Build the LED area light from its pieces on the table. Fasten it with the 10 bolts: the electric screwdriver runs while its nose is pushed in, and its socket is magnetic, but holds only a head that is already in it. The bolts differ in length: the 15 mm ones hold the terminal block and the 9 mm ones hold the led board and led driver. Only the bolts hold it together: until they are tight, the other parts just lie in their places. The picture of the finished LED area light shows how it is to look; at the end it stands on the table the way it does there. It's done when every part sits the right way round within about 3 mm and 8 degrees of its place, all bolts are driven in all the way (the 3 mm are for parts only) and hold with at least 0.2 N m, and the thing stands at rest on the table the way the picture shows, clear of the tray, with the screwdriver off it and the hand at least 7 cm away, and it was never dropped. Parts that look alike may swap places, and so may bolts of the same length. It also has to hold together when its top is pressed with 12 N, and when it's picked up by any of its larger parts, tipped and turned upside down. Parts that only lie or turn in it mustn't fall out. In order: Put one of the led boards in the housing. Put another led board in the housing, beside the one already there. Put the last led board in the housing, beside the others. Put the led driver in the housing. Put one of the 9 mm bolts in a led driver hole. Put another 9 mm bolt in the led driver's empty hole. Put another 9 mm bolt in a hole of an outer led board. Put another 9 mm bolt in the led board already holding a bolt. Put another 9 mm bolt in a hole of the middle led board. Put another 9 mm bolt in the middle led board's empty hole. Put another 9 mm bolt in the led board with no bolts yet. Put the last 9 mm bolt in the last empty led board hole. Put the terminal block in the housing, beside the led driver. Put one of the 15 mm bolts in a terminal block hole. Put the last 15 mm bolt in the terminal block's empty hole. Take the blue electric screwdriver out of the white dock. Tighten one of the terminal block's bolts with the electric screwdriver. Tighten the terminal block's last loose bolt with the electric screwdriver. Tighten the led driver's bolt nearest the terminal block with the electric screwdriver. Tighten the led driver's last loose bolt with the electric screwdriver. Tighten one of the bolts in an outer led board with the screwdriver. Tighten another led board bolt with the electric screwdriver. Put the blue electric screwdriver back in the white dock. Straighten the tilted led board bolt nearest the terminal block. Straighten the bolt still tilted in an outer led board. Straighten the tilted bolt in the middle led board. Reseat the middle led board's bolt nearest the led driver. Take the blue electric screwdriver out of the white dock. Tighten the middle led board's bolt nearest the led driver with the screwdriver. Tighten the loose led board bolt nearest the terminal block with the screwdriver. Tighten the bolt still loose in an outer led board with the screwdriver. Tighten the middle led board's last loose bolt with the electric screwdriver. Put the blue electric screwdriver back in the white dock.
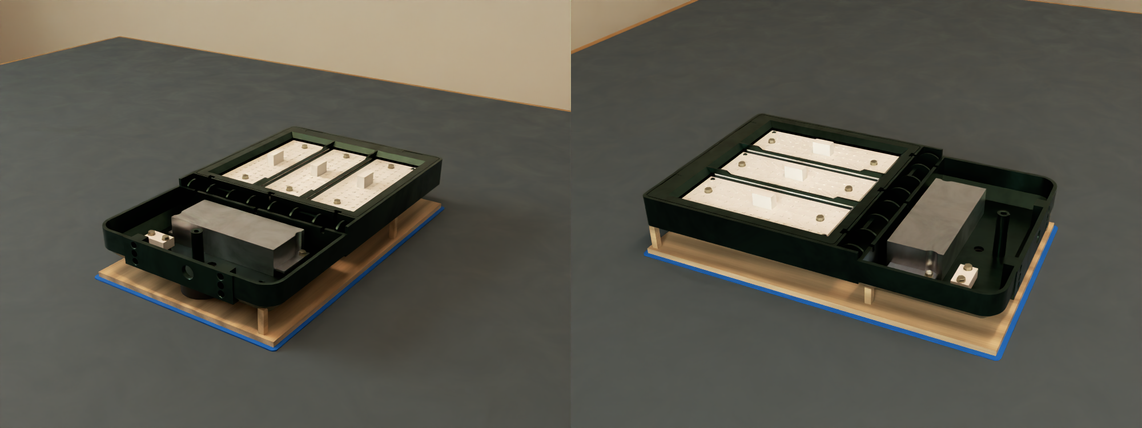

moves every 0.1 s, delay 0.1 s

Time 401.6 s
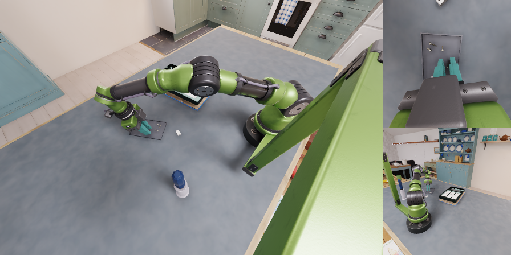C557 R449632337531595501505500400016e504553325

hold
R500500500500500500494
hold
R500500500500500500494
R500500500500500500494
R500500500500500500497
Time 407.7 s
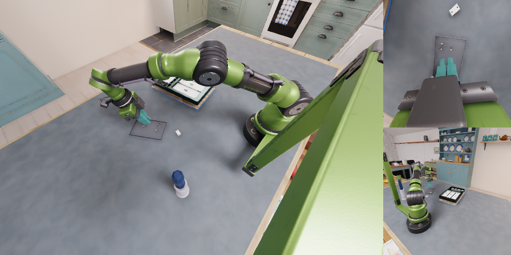C557 R451620344529596503513500401006e508545328

R513490550499485501500
R514491550500485501500
R515492550501485501500
R515493550501485500500
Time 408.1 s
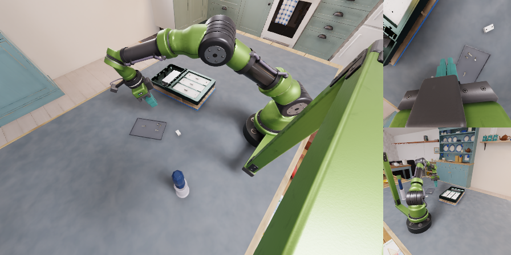C557 R457615365527596509534499406006e512538337

R514493550500485500500
R512494549500485500500
R510496548501485500500
R510497548501485500500
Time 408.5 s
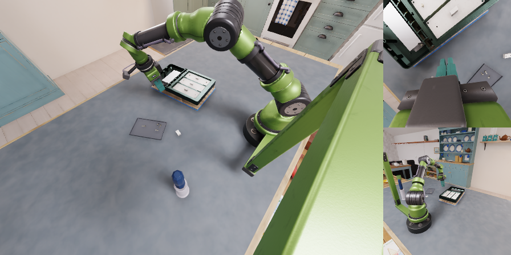C557 R463613387524596515554500416006e516534345

R511497550501485500500
R511497550501485499500
R510498548501485499500
R508501543501486499500
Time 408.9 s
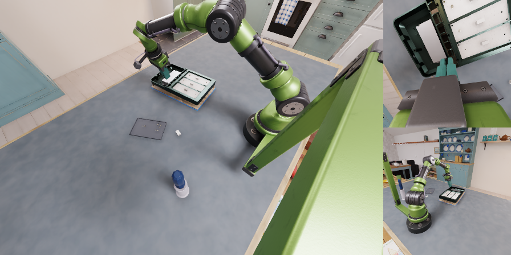C557 R468611408520596521571500430006e518534354

R506505536501488499500
R504513523501492499500
R502520510
R500519502
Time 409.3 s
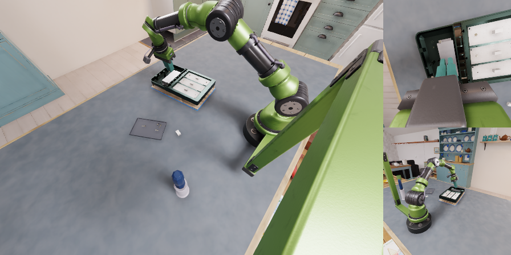C557 R471614423518595525582499443006e519537361

R500512500
R500507500
R501507500500500500507
hold
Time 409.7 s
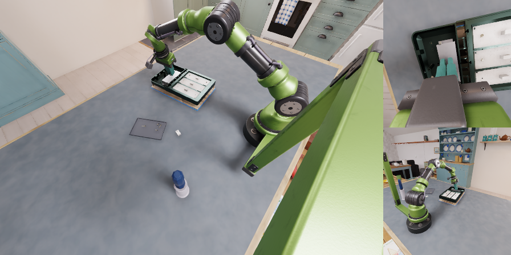C557 R471620424518595525583500444006e517539362

hold
hold
hold
hold
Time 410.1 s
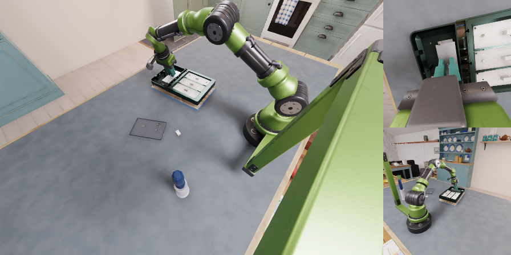C557 R471621424518595525583500444013e517539362

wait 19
R500500500503500499500
R499499500507500496500
R499498499513500491500
R499497499519500487500
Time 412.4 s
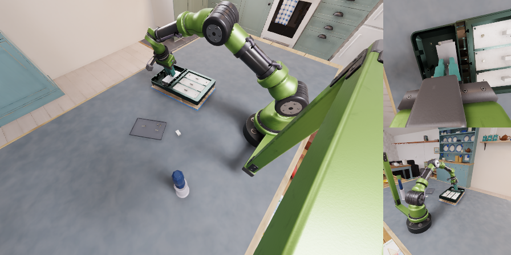C557 R471621424520593530583500444013e516540360

R499496499523500485500
R499496498525500484500
R498497498525500484500
R498498498525500484500
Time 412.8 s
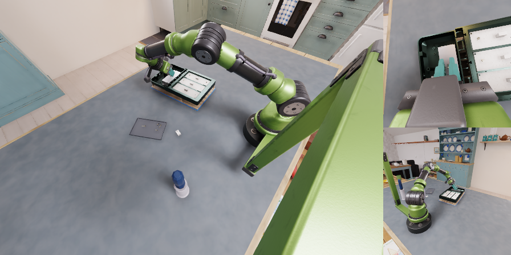C557 R471619423538573556583500444013e508548349

R499499499522500485500
R499500498518500488500
R500500499513500492500
R500500499508500495500
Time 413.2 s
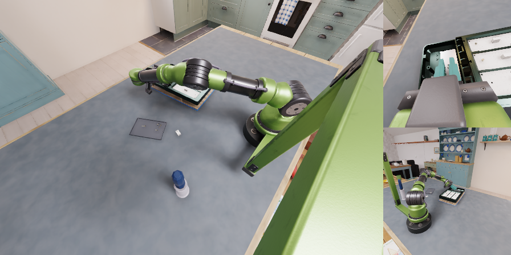C557 R470619422552540576583500444013e501567339

R500500500504500497500
R500501500503500498500
R500501500503500498500
R500501499502500498500
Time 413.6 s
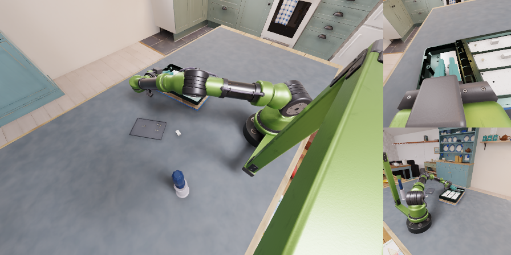C557 R470619422553533578583500444013e500570339

R500501499502500499487
hold
hold
hold
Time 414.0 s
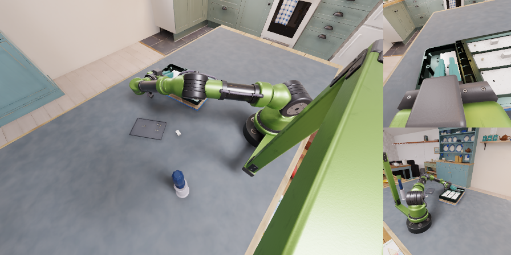C557 R470619422554529579583501444013e500571338

hold
hold
hold
hold
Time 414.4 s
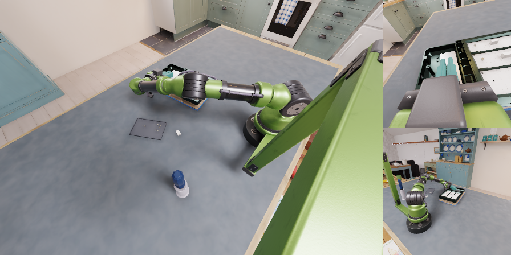C557 R470619422554529579583500444006e500571338

hold
hold
hold
hold
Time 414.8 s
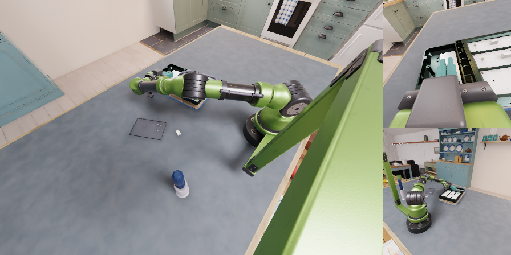C557 R470619422554529579583500444006e500571338

hold
hold
hold
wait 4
R500499500497500501500
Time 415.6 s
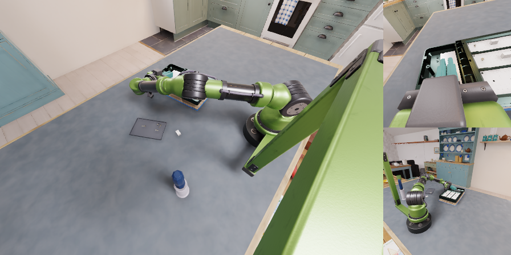C557 R470619422554529579583500444006e500571338

R500494501492500504500
R501489502487500509500
R502487503481500513500
R505488501476498513500
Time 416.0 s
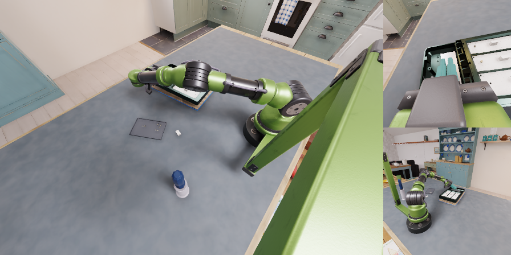C557 R471616422550545574583500444006e501564339

R509490496473494507500
R515491491474488501500
R519492487476483496500
R522493485477480494500
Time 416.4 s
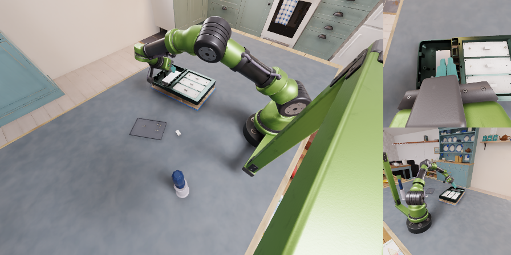C557 R475612420538574556589488457006e510542345

R523495484478479494500
R523496485479478495500
R522497486480476496500
R521498486481475497500
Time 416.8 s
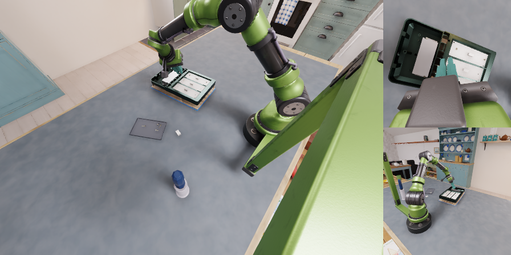C557 R485610413527587541596473495006e523526348

R522499485481475498500
R524500484482475499500
R524503484482475500500
R524505483483474500500
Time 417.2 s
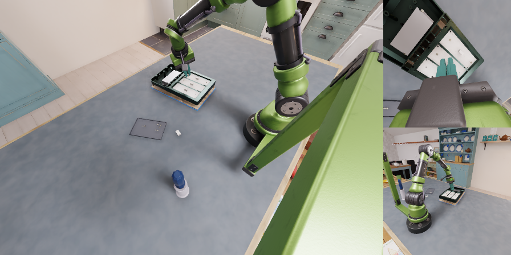C557 R495609406516596524589475538006e537516351

R523506482484473502500
R522507483485473504500
R520509484487476505500
R516512487490481504500
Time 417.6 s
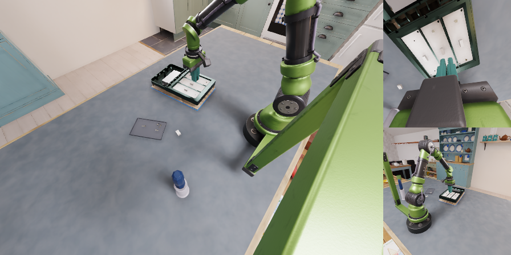C557 R505613398504600504565494576006e550510354

R509514492494488503500
R503512497497494501500
R500507499
hold
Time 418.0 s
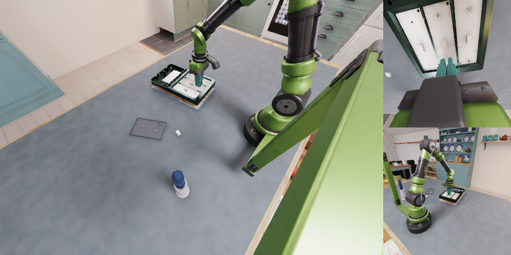C557 R507617396501600499556500583006e551510356

R500500500
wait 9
R500501500
R500503500
R501505499
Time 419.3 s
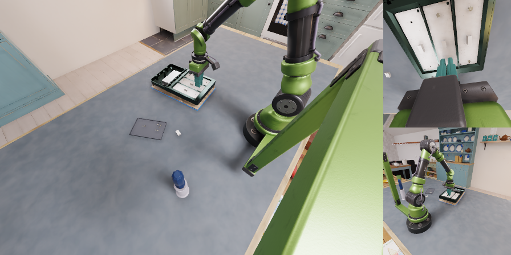C557 R507618396502600499556500583006e551511356

R501505499
R501504500
R500503500
R501502500
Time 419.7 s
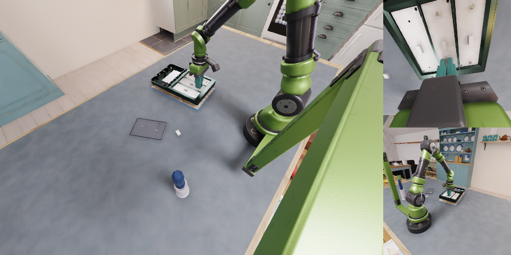C557 R508620396502600499556500583006e550511357

R501502500
R501503500
hold
R500500500
hold
R500500500
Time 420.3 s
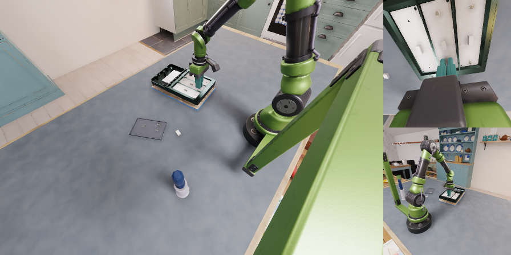C557 R508620396502600499556500583006e550511357

hold
hold
hold
hold
